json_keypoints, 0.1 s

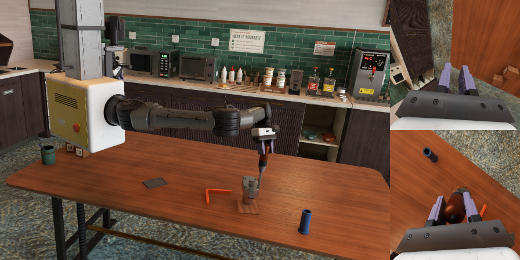R 465 -630 320, -19 -34 -92, -92 40 4, 36. L 527 401 468, 56 15 -82, -79 -22 -57, 20. Base. Camera -808 -1176 867, 76 56 -33, 61 -79 6
{"right": {"points": [487.7, -589.2, 430.8, 490.7, -641.4, 319.2, 439.1, -619.1, 321.6]}, "left": {"points": [460.2, 383.8, 566.7, 511.1, 397.0, 457.0, 542.5, 405.6, 479.9]}, "base": [0.0, 0.0, 0.000]}

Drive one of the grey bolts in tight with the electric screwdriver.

{"right": {"points": [484.1, -588.2, 422.2, 483.5, -639.3, 311.2, 441.1, -620.9, 312.6]}, "left": {"points": [459.5, 385.3, 567.1, 510.2, 398.4, 457.3, 541.8, 406.9, 480.1]}, "base": [0.2, 0.1, 0.000]}
